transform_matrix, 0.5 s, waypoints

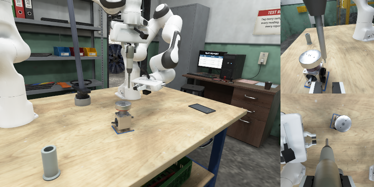R 374 87 363, 0 0 -100, 0 -100 0, 37. L 369 145 170, 0 -98 -20, -100 2 -8, 14. Camera 1004 -402 389, -71 64 -28, 66 75 5
right matrix: 1.000 0.002 -0.002 0.374 0.002 -1.000 0.000 0.087 -0.002 0.000 -1.000 0.363; gripper: 0.037
left matrix: -0.086 -0.996 -0.002 0.369 -0.198 0.020 -0.980 0.145 0.976 -0.084 -0.198 0.170; gripper: 0.014

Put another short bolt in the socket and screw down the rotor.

right matrix: 1.000 0.001 0.000 0.413 0.001 -1.000 -0.002 0.037 0.000 0.002 -1.000 0.352; gripper: 0.027
left matrix: -0.603 -0.798 -0.008 0.399 -0.329 0.258 -0.908 0.230 0.727 -0.545 -0.418 0.158
